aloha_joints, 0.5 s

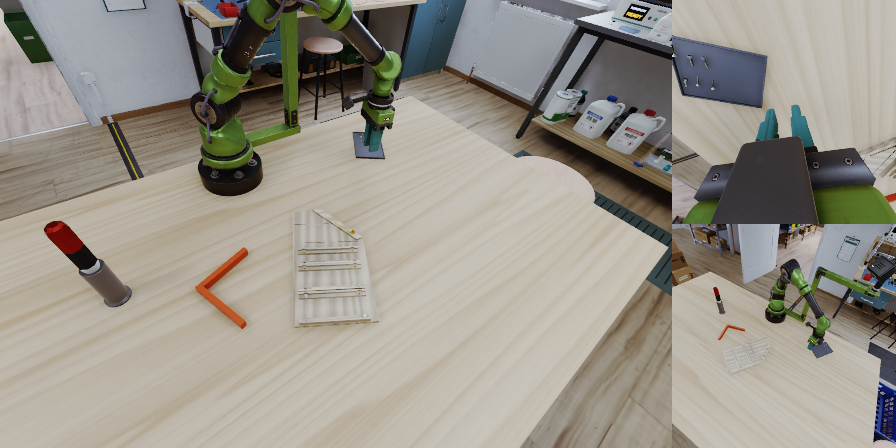R joints -35 31 39 107 -41 60 -8, 163 371 80, 0 0 -100, 98 -22 0, 22. Camera 703 -203 584, -50 44 -74, 59 80 8
[-0.608, 0.534, 0.687, 1.862, -0.709, 1.051, -0.135, 0.23]

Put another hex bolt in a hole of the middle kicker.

[-0.929, 0.624, 0.623, 1.799, -0.734, 1.014, 0.436, 0.23]
